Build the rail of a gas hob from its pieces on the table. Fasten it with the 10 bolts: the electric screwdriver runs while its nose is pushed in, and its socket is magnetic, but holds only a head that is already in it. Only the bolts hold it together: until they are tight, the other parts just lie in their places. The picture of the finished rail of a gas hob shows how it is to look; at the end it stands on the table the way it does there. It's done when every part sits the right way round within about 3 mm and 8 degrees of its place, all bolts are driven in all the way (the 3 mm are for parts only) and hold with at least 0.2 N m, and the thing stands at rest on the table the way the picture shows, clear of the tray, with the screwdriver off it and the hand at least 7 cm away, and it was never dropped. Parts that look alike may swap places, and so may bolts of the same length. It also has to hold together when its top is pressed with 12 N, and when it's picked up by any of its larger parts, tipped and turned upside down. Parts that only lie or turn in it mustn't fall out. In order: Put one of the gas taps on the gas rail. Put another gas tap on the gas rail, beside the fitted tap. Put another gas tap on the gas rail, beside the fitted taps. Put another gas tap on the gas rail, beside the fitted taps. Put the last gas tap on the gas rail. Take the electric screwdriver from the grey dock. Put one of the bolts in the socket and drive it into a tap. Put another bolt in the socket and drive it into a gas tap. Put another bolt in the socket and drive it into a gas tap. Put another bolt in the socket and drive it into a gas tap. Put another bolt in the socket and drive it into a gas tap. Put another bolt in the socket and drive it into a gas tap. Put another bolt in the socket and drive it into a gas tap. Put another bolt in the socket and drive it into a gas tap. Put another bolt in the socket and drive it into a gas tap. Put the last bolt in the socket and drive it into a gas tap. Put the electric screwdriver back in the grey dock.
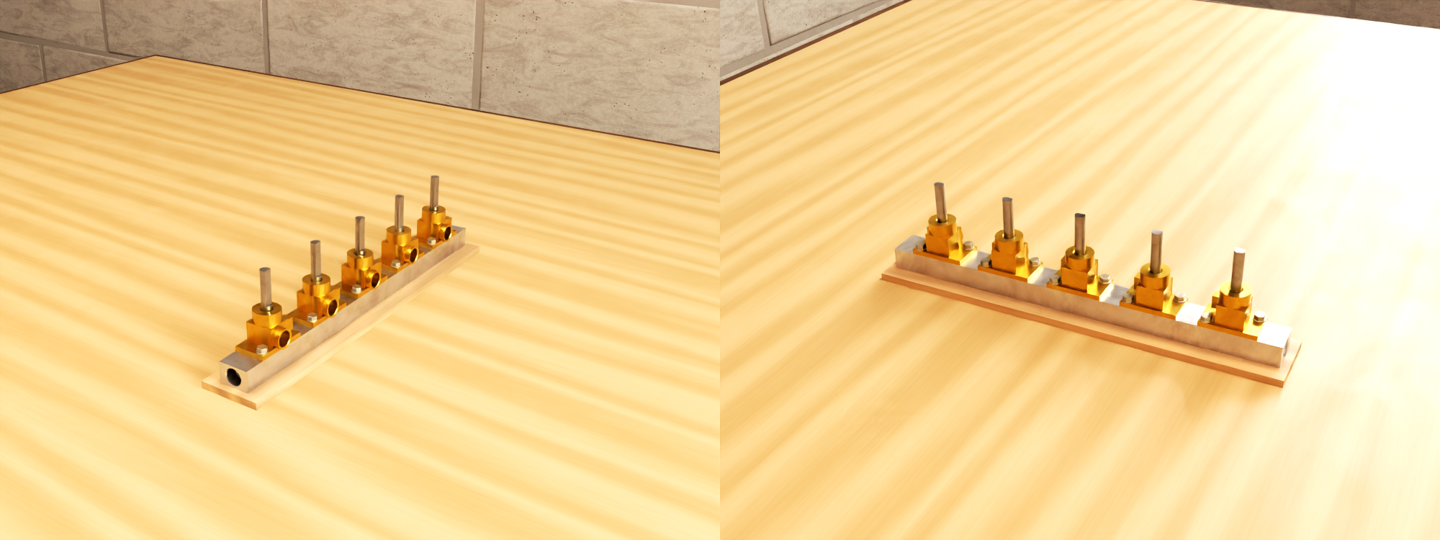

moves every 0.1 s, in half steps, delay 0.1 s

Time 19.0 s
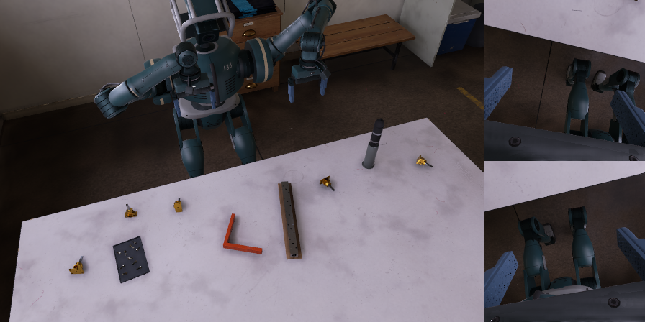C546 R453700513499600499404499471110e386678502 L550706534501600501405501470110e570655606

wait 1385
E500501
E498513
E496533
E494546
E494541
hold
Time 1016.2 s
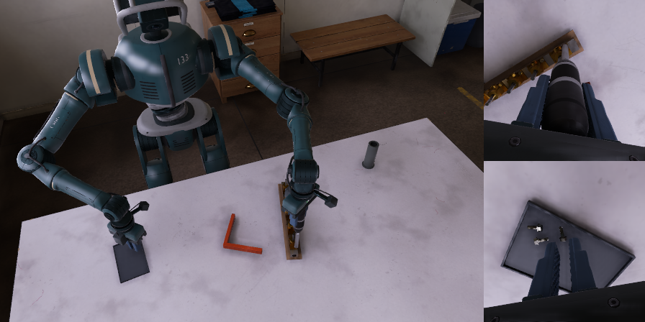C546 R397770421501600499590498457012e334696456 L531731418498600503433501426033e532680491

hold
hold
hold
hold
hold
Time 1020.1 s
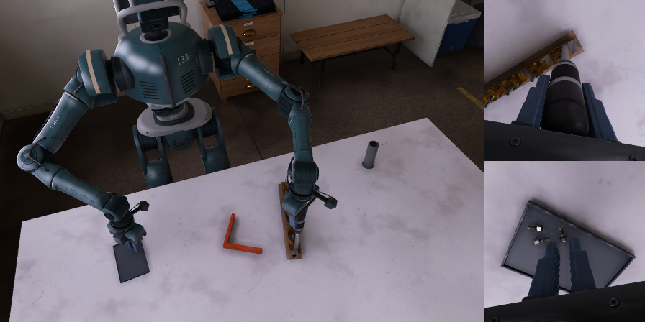C546 R397770421501600499590498457012e334696456 L531732418498600503433501426033e533678491

R500514500
R502518501500502500500
R500518500
R500518500
R501512498
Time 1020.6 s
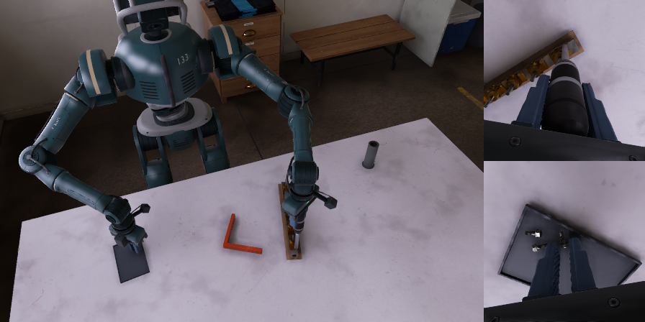C546 R397774422502600499590498456012e335697456 L531732418498600503433501426033e533678491

R501506498
hold
R500502500
R500502500500500500495
hold
hold
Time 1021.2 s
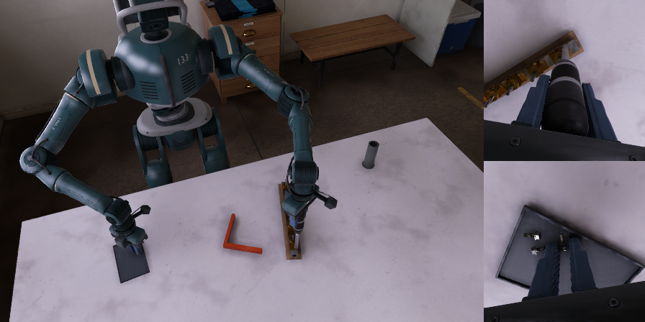C546 R397775422502600499590498456009e335698456 L531732418498600503433501426033e533678491

hold
R501500498
R500502494
R496502486
R493502481
R492502479
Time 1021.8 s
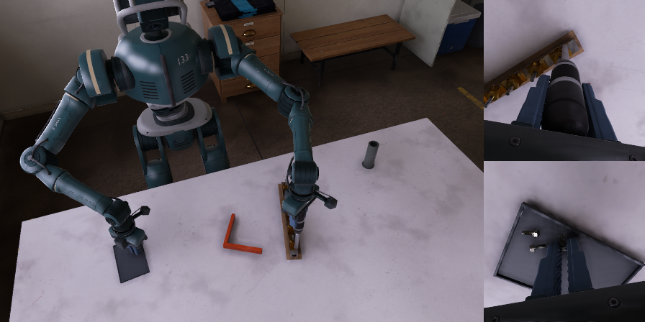C546 R396775420501600499590498456008e335697456 L531732418498600503433501426033e533678491

R492502479
R492502479
R493502483
R495502488500500500504 L500512500500500500500
hold
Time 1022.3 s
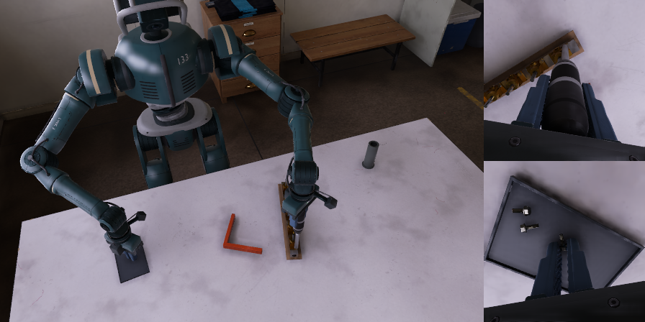C546 R394775415502600499590498456008e336697455 L531732418498600503433501426033e533678491

hold
R501500498
R501498498
R500492500
R501486504
R505484510
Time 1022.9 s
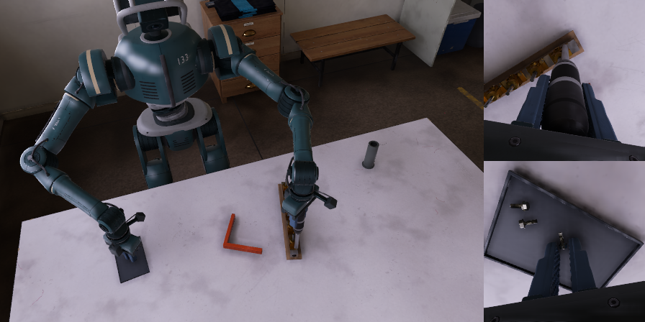C546 R394774415501600499590498456012e335696455 L531732418499600503433502426033e533678491

R510486516
R511492514
R508498509 L500514500
R505500504
hold
